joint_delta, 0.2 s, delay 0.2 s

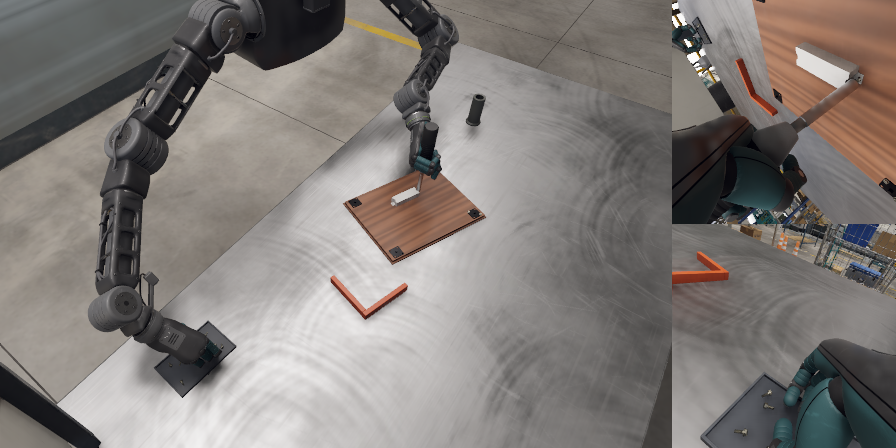R joints 7 62 -1 47 105 -69 -62, 421 -672 18, -8 25 -97, 96 29 0, 6, tips 17 32 106, 18 62 108, 7 44 74, -10 40 66. L joints 35 37 -68 117 -3 -45 -42, 533 21 132, 96 8 -26, 1 94 34, 0, tips 36 -64 102, 19 -34 73, 5 -34 72, -9 -30 68. Torso joints 333. Base. Camera 936 -801 962, -45 47 -76, 72 69 0

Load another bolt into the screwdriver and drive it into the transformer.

R502500499499500500500501t500500500i500500500m500500500r500500499 L504499500501505497497500t498489494i502492480m501490481r500488480
